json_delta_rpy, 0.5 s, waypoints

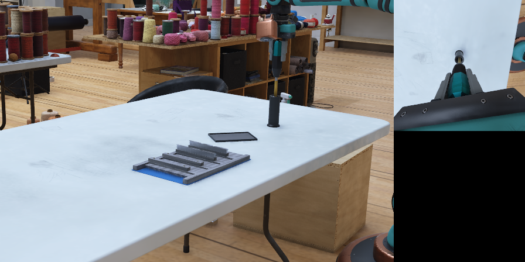R 655 -138 254, -1 1 -100, -100 -5 1, 33. Base. Camera -408 1958 572, 54 -80 -25, -83 -56 2

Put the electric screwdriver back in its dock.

{"arm": {"position": {"x": -0.3, "y": 0.0, "z": -73.0}, "rotation": {"roll": -0.1, "pitch": 0.0, "yaw": 0.0}, "grip": 0.21}, "base": {"forward": 0.1, "left": -0.1, "turn_left": 0.0}}
